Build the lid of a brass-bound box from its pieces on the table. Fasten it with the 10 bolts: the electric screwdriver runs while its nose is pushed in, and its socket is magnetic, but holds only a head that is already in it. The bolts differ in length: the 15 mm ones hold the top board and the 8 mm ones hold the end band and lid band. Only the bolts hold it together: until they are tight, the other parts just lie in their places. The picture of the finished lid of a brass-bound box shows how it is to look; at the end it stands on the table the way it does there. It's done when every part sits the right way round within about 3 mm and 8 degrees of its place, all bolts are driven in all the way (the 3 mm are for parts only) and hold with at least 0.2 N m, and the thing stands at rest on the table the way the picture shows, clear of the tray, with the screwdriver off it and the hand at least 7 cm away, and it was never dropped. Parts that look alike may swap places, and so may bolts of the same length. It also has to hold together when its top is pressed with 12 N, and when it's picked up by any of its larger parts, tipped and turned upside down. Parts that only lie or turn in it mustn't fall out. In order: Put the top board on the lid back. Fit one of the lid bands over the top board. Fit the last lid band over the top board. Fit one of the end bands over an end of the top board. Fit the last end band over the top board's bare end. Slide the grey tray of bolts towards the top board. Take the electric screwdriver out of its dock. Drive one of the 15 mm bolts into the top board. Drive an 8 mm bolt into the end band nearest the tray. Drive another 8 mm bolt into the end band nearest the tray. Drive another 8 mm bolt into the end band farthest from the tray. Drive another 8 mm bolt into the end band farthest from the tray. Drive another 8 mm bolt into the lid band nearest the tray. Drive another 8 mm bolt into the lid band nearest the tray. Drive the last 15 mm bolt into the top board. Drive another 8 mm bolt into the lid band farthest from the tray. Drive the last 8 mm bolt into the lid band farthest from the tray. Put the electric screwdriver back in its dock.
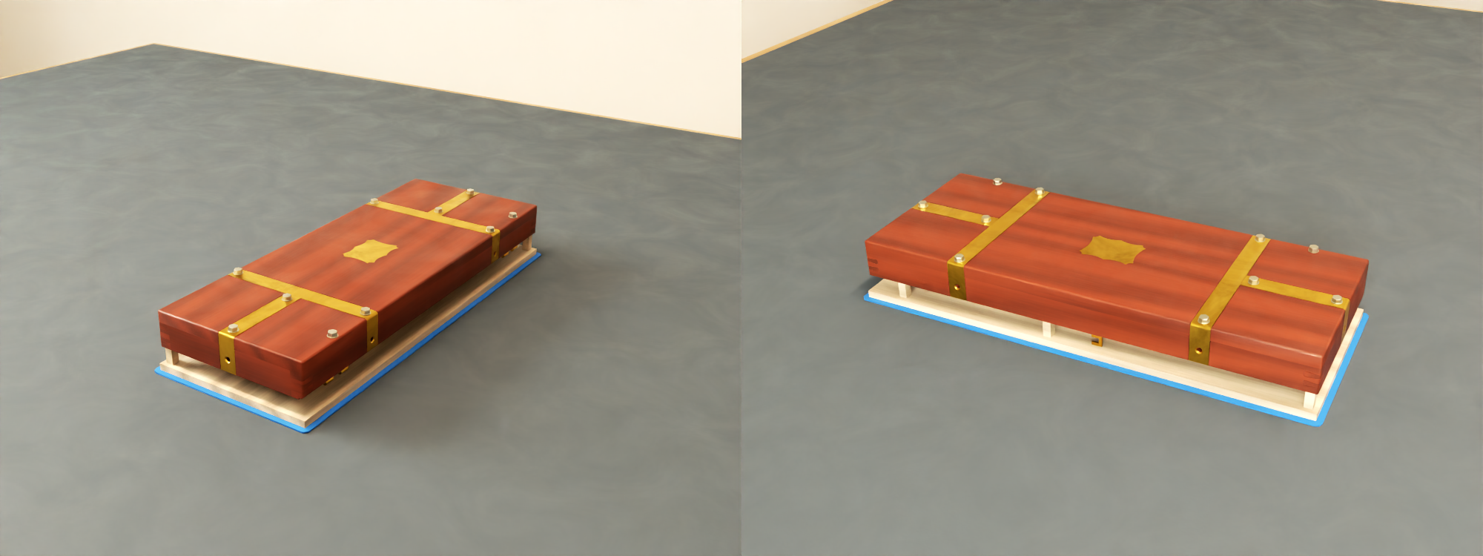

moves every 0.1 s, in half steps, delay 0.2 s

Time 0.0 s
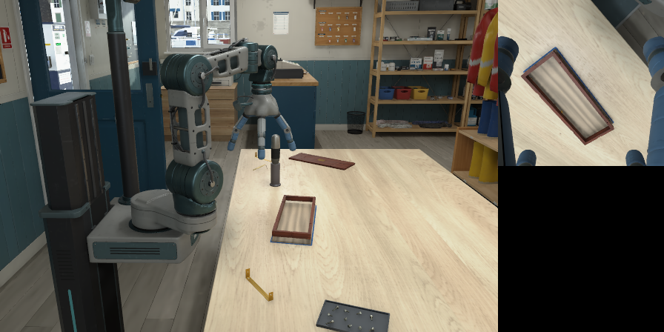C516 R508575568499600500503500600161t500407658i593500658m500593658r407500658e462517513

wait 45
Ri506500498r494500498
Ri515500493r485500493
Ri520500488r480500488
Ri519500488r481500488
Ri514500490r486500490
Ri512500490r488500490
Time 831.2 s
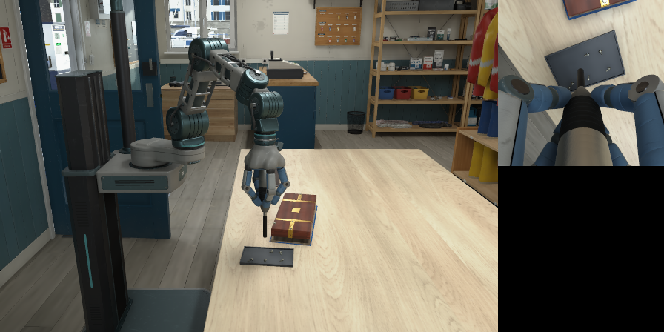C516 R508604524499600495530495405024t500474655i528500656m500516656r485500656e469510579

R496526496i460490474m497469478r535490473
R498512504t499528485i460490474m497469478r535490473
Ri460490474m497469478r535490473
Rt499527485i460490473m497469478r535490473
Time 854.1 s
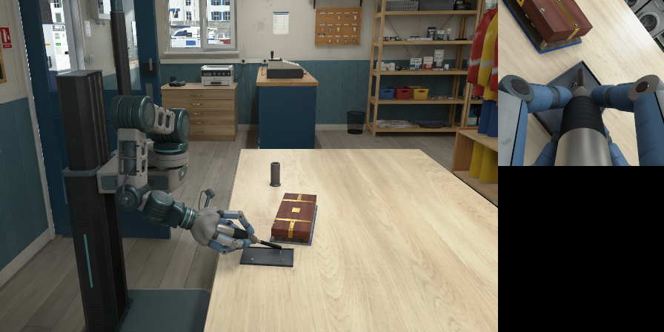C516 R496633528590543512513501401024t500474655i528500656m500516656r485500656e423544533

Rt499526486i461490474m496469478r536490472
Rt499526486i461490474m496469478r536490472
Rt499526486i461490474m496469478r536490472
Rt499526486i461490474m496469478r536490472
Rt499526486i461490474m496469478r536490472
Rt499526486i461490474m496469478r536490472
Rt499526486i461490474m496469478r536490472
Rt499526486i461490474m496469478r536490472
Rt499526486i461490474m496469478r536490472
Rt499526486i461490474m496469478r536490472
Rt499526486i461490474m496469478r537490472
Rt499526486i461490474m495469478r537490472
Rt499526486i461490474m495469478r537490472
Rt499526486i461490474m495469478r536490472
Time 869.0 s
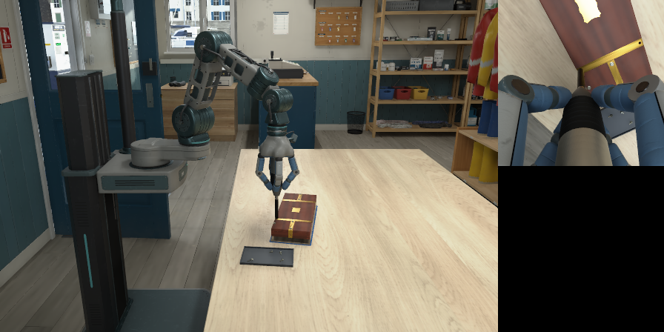C516 R519606567499600495511495401024t500474655i528500656m500516656r485500656e471503607

Rt499526486i461490475m494469478r537490472
Rt499526486i461490475m494469478r537490472
Rt499526486i461490475m494469478r537490472
Rt499526486i461490475m494469478r536490472
Rt499527486i461490475m494469478r536490472
Rt499526486i461490475m494469478r537490472
Rt499526486i461490475m494469478r537490472
Rt499526486i461490475m494469478r537490472
Rt499526486i461490475m494469478r536490472
Rt499527486i461490475m494469478r536490472
Rt499526486i461490475m494469478r537490472
Rt499526486i461490475m494469478r537490472
Rt499526486i461490475m494469478r537490472
Rt499527486i461490475m494469478r536490472
Rt499527486i461490475m494469478r536490472
Rt499526486i461490475m494469478r537490472
R500490500t499526486i461490475m494469478r537490472
R499478501t499526486i461490475m494469478r537490472
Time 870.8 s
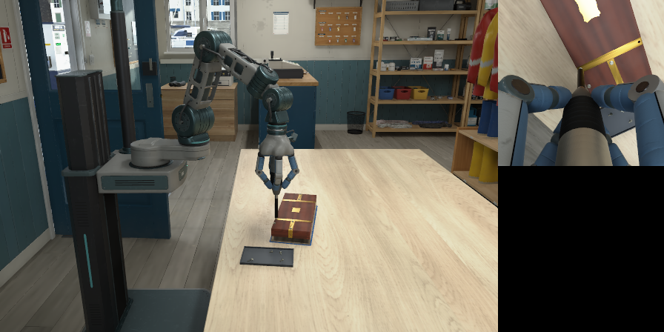C516 R519606567498600495511495401024t500474655i528500656m500516656r485500656e471503607

R499472493500510500500t499527486i461490475m494469478r536490472
R499474476500528500500t499527486i461490475m494469478r536490472
R500484459500548500500t499526486i461490475m494469478r537490472
R500494448500560500500t499526486i461490475m494469478r537490472
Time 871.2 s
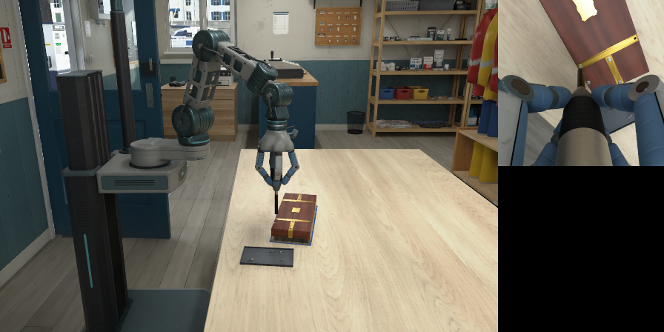C516 R519601565498600495502495400024t500474655i528500656m500516656r485500656e470503607

R501500445500568500500t499526486i461490475m494469479r537490472
R502504443500570500500t499527486i461490475m494469479r537490472
R502504443500568500500t499527486i461490475m494469479r537490472
R502504443500568500500t499526486i461490475m494469479r537490472
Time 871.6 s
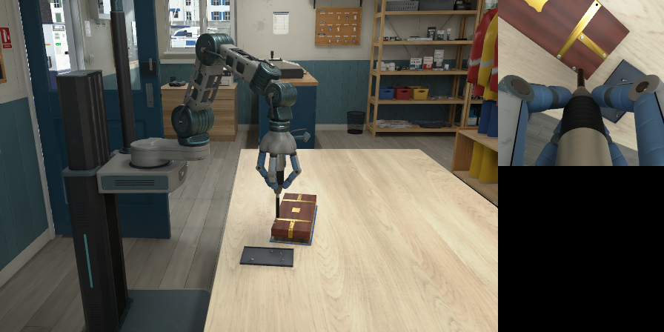C516 R519601553495600497456495411024t500474655i528500656m500516656r485500656e474506600

R502504443499570499500t499526486i461490475m494469478r537490472
R503504445499570499500t499527486i461490475m494469479r537490472
R505508449499564499500t499527485i461490474m494469478r537490471
R503514453499558499500t499526486i461490475m494469479r537490472
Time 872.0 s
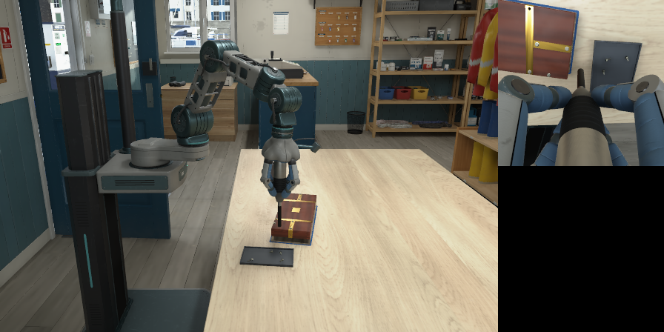C516 R520603541494600499417495444024t500474655i528500656m500516656r485500656e477512591

R503524465500542500500t499526486i461490475m494469478r537490472
R502532485500520500500t499526486i461490475m494469479r537490472
R501528499t499527485i461490474m494469478r537490471
R500512503t499527485i461490474m494469478r537491471
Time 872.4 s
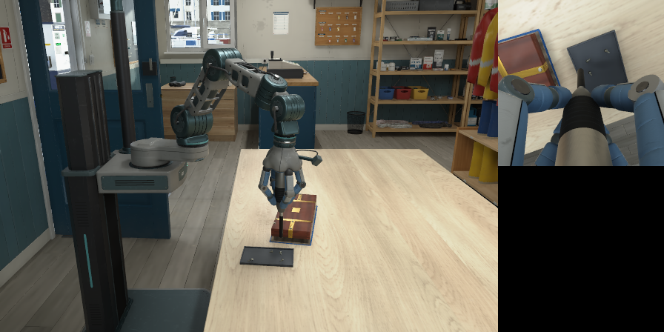C516 R520608534494600502404494472024t500474655i528500656m500516656r485500656e480517584

Rt499526486i461490475m494469479r537490472
Rt499526486i461490475m494469478r537490472
Rt499526486i461490475m494469479r537490472
Rt499527485i461490474m494469478r537490471
Rt499527485i461490474m494469478r537490471
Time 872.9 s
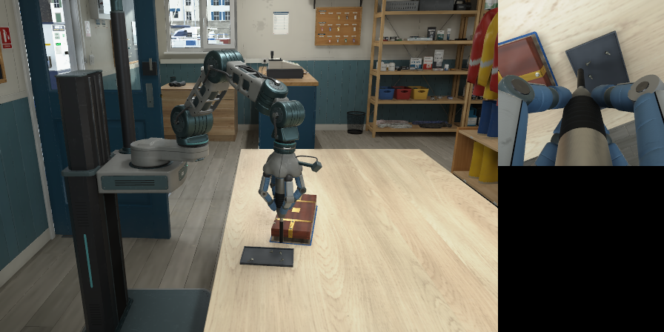C516 R520610534494600501404495472024t500474655i528500656m500516656r485500656e480517584

Rt499526486i461490475m494469479r537490472
Rt499526486i461490475m494469478r537490472
Rt499526486i461490475m494469479r537490472
Rt499527485i461490474m494469478r537491471
Rt499527485i461490474m494469478r537491471
Rt499526486i461490475m494469479r537490472
Rt499526486i461490475m494469478r537490472
Rt499526486i461490475m494469479r537490472
Rt499527486i462490475m494469479r537491472
Rt499527485i462490474m494469478r537491471
Rt499526486i461490475m494469479r537491472
Rt499526486i461490475m494469479r537491472
Rt499527486i462490475m494469479r537491472
Rt499527485i462490475m494469478r537491471
Rt499526486i462490475m494469479r537491472
Rt499526486i461490475m494469479r537491472
Rt499527486i462490475m494469479r537491472
Rt499527485i462490475m494469478r537491471
Rt499527486i462490475m494469479r537491472
Rt499526486i462490475m494469479r537491472
Rt499526486i462490475m494469479r537491472
Rt499527485i462490475m494469478r537491471
Rt499527485i462490475m494469478r537491471
Rt499526486i462490475m494469479r537491472
Rt499526486i462490475m494469479r537491472
Rt499527485i462490475m494469478r537491471
Rt499527485i462490475m494469478r537491471
Rt499526486i462490475m494469479r537491472
R500498500t499526486i462490475m494469479r537491472
R497510494t499527485i462490475m494469478r537491471
R495524486499498499500t499527485i462490475m494469478r537491471
R495528483t499526486i462490475m494469479r537491472
R496524487500498500500t499526486i462490475m494469479r537491472
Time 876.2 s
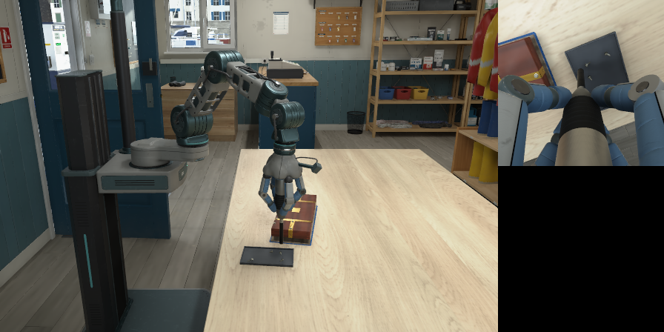C516 R520613533494600501404495471024t500474655i528500656m500516656r485500656e481518582

R497516494500496500500t499527485i462490475m494469478r537491471
R500508497500494500500t499527485i462490475m494469478r537491471
R501504499500484500500t499526486i462490475m494469479r536490472
R503504500500470500500t499526486i462490475m494469479r537490472
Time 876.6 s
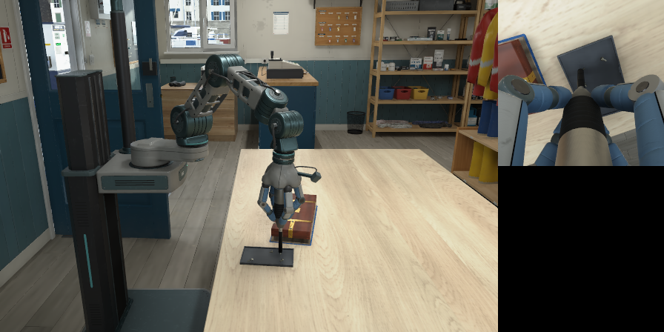C516 R520616531494600501405495468024t500474655i528500656m500516656r485500656e481520580

R503502500500462500500t499527486i462490475m494469479r537491472
R501502501500462500500t499527485i462490475m494469478r537491471
R501502501500462500500t499527485i462490475m494469478r537491471
R501502501500462500500t499526486i462490475m494469479r537491472
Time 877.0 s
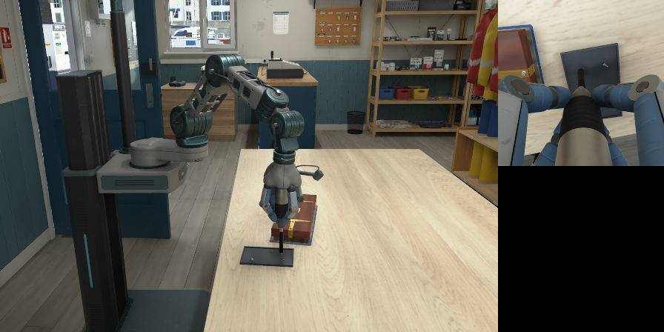C516 R520617531494600499416495447023t500474655i528500656m500516656r485500656e482520580

R503502500500462500500t499526486i462490475m494469479r537491472
R504502502500462500500t499527486i462490475m494469479r537491472
R504502502500462500500t499527485i462490475m494469478r537491471
R504502502500462500500t499527485i462490475m494469478r537491471
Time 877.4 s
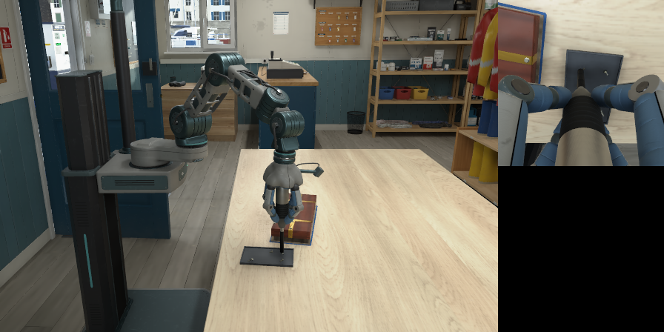C516 R521617531495600497433495426024t500474655i528500656m500516656r485500656e481519581

R503502500500462500500t499526486i462490475m494469479r537491472
R503502500500462500500t499526486i462490475m494469479r537490472
R503502500500462500500t499527486i462490475m494469479r537491472
R503502500501462499500t499527485i462490475m494469478r537491471
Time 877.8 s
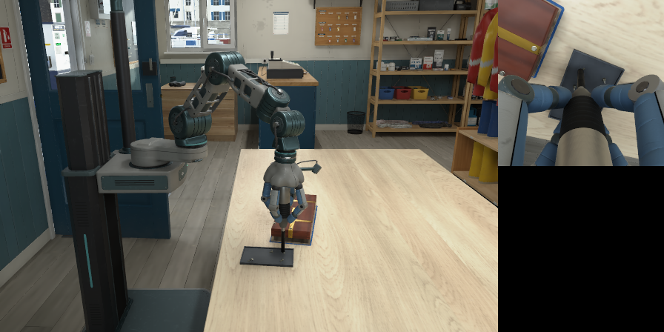C516 R522617531496600496457494410024t500474655i528500656m500516656r485500656e481518581

R504502502501462499500t499527485i462490475m494469478r537491471
R506502500500462500500t499526486i462490475m494469479r537491472
R506502500500462500500t499526486i462490475m494469479r536490472
R504502499500462500500t499526486i462490475m494470479r537491472
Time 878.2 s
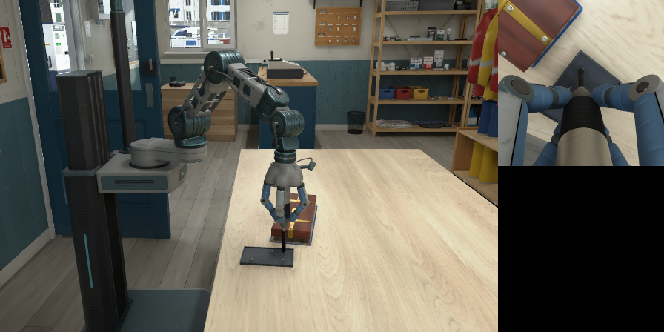C516 R523617531497600495483494402024t500474655i528500656m500516656r485500656e481517581

R503502500500462500500t499527485i462490475m494470478r537491471
R504502502500462500500t499527485i462490475m494470478r537491471
R504502502501462501500t499527486i462490475m494469479r537491472
R506500500501462501500t499526486i462490475m494470479r536490472
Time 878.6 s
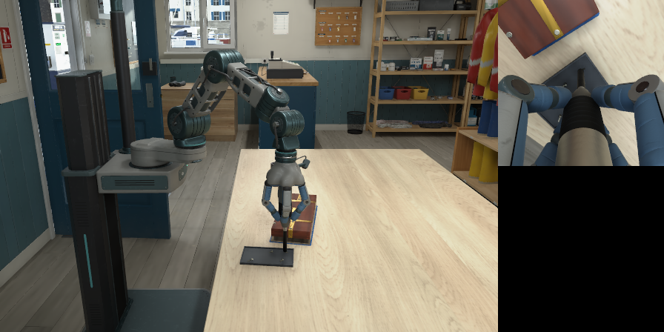C516 R524617531499600494511494401023t500474655i528500656m500516656r485500656e480517580

R506502500500462500500t499526486i462490475m494470479r537491472
R507502502500462500500t499526485i462490475m494470478r537491471
R507502502500462500500t499527485i462490475m494470478r537491471
R504502502500462500500t499526486i462490475m494470479r537491472
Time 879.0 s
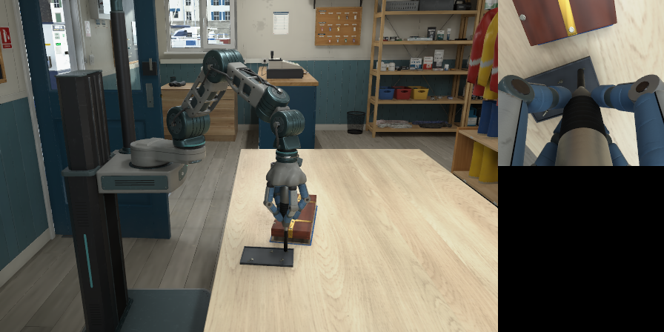C516 R525617531500600494538494408024t500474655i528500656m500516656r485500656e480517580

R503502500501462499500t499526486i462490475m494470479r537491472
R504502502501464499500t499526486i462490475m494470479r537491472
R506502500500464500500t499526486i462490475m494470479r537491472
R507502502500462500500t499526486i462490475m494470479r537491472
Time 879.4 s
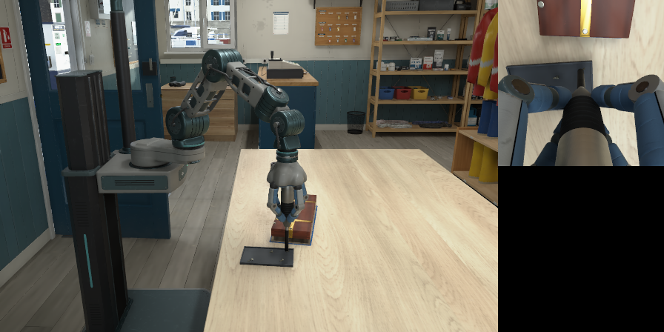C516 R526617532502600495562495422023t500474655i528500656m500516656r485500656e479516579

R507502502500462500500t499526486i462490475m494470479r537491472
R506502503500466500500t499526486i462490475m494470479r537491472
R505502506500476500500t499526486i462490475m494470479r537491472
R505500509t499526486i462490475m494470479r537491472
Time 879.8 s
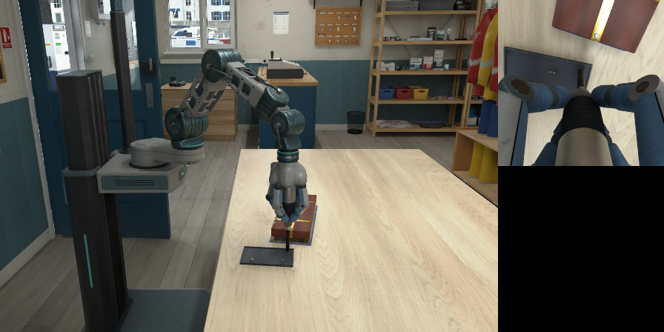C516 R527617532503600495581495441023t500474655i528500656m500516656r485500656e479516579

R502500511t499526486i462490475m494470479r537490472
R497500511t499526486i462490475m494470479r537490472
R497500508t499526486i462490475m494470479r536490473
R498498507t499527485i462490475m494470479r536490473
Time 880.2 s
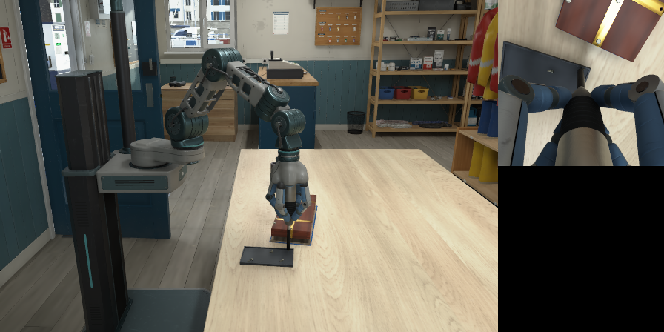C516 R527616534503600494583494445023t500474655i528500656m500516656r485500656e479515580

Rt499527485i462490475m494470479r536490472
R500496503t499526486i462490475m494470479r536490472
R500490503t499526486i462490475m494470479r536490472
R500484503t499526486i462490475m494470479r537491472
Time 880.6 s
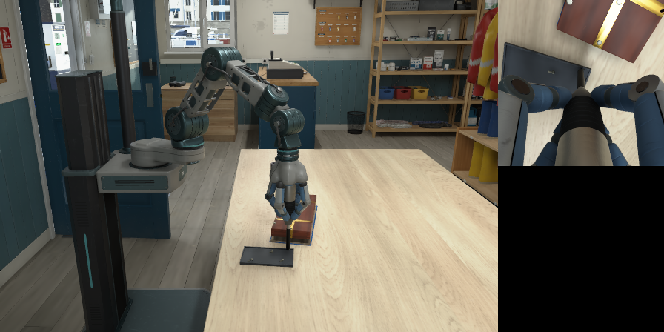C516 R527616534503600494583494445023t500474655i528500656m500516656r485500656e479515580

R499484499t499526486i462490475m494470479r538491471
R499490499501500499500t499526486i462490475m494470479r537491471
Rt499526486i462490475m494470479r536490472
Rt499526486i462490475m494470479r536490472
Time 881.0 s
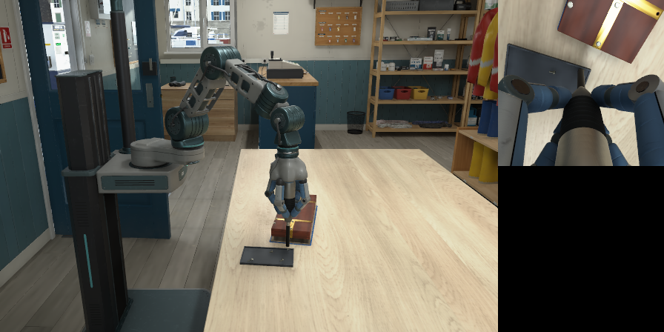C516 R527614534503600495583494445023t500474655i528500656m500516656r485500656e478514581

R500498500t499526486i462490475m494470479r537491472
Rt499526486i462490475m494470479r537491471
Rt499526486i462490475m494470479r537491472
Rt499526486i462490475m494470479r537490472
Rt499526486i462490475m494470479r537490472
Rt499526486i462490475m494470479r537491472
R489498494504504493500t499526486i462490475m494470479r537491472
R471500483515514481500t499526486i462490475m494470479r537491472
R451504474524524467500t499527486i462490475m494470479r537491472
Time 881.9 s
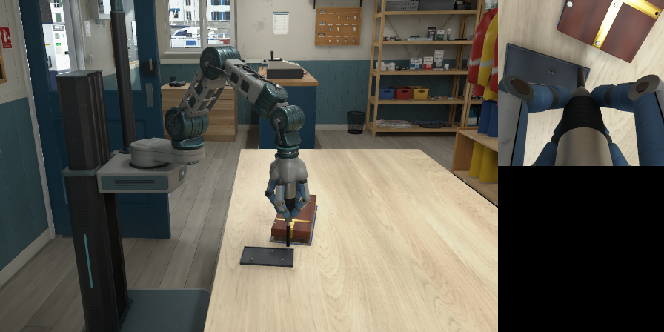C516 R527614534504600496583494445023t500474655i528500656m500516656r485500656e477514580

R440508471528530460500t499527485i462490475m494470479r537491471
R439514475531532457500t499526486i462490475m494470479r537491472
R441518481531532454500t499526486i462490475m494470479r537490472
R441524484531532454500t499527485i462490475m494470479r537491471
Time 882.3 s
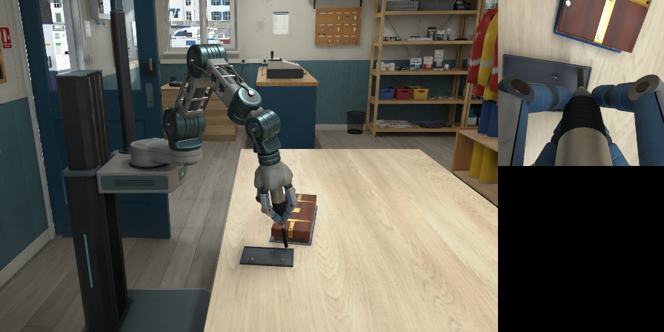C516 R518616530527596509570487430023t500474655i528500656m500516656r485500656e463513568

R441528489533532456500t499527485i462490475m494470479r537490472
R442534494531532457500t499527485i462490475m494470479r536490472
R443538498530532456500t499526486i462490475m494470479r536490472
R446540501531532454500t499526486i462490475m494470479r536490472
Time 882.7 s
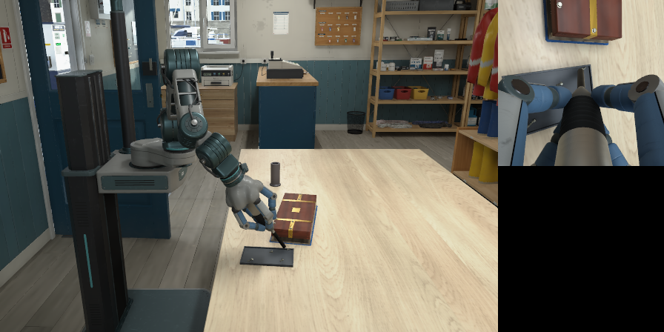C516 R507621527558579519547486413023t500474655i528500656m500516656r485500656e446519551

R452542504531532454500t499527485i462490475m494470479r536490472
R460538507527528461500t499527485i462490475m494470479r536490472
R473530509518520472500t499527485i462490475m494470479r536490472
R486520508510512485500t499526486i462490475m494470479r536490473
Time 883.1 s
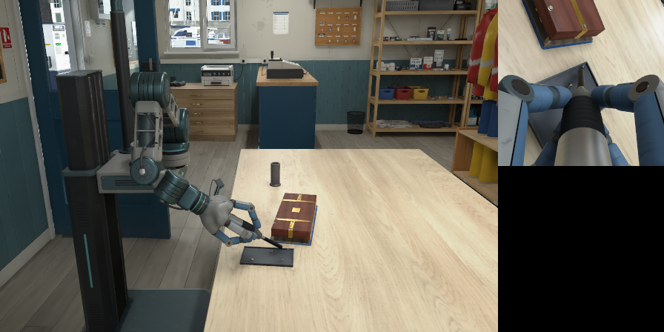C516 R498629527584552517522496403023t500474655i528500656m500516656r485500656e427537534

R496510504t499526486i462490475m494470479r536490473
R497502500501502499500t499527485i462490475m494470479r536490472
Rt499527485i462490475m494470479r536490472
Rt499527485i462490475m494470479r536490472
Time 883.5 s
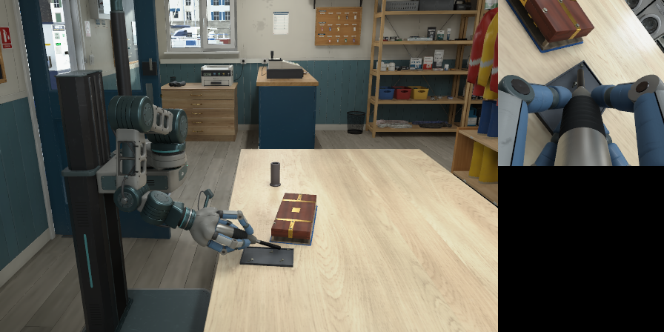C516 R495633527589543514515501401023t500474655i528500656m500516656r485500656e422544531

Rt499526486i462490475m494470479r536490473
Rt499526486i462490475m494470479r536490473
Rt499527485i462490475m494470479r536490472
Rt499527485i462490475m494470479r536490472
Rt499527485i462490475m494470479r536490472
Rt499526486i462490475m494470479r536490473
Rt499526486i462490475m494470479r536490473
Rt499527485i462490475m494470479r536490472
Rt499527485i462490475m494470479r536490472
Rt499527485i462490475m494470479r536490472
Rt499526486i462490476m494470480r536490473
Rt499526486i462490476m494470480r536490473
Rt499527485i462490475m494470479r536490472
Rt499527485i462490475m494470479r536490472
Rt499527485i462490475m494470479r536490472
Rt499526486i462491476m494470480r536490473
Rt499526486i462491476m494470480r536490473
Rt499527485i462490475m494470479r536490472
Rt499527485i462490475m493470479r536490472
Rt499527485i462491475m493470479r536490472
Rt499526486i462491476m493470480r536490473
Rt499526486i462491476m493470480r536490473
Rt499527485i462491475m493470479r536490472
Rt499527485i462490475m493470479r536490472
Rt499527485i462491475m493470479r536490472
R504500502t499526486i462491476m493470480r536490473
R514504506t499526486i462491476m493470480r536490473
R521506508t499527485i462491475m493470479r536490472
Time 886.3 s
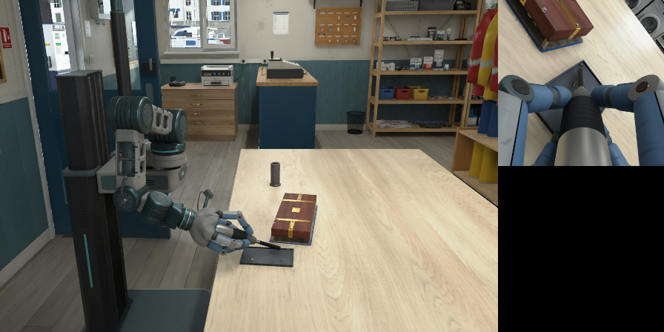C516 R495633527590542513514501401023t500474655i528500656m500516656r485500656e422544531

R518506505t499527485i462491475m493470479r536490472
R513504505500502500500t499527485i462491475m493470479r536490472
R511502503t499526486i462491476m493470480r536490473
R511502503t499527485i462491475m493470479r536490472
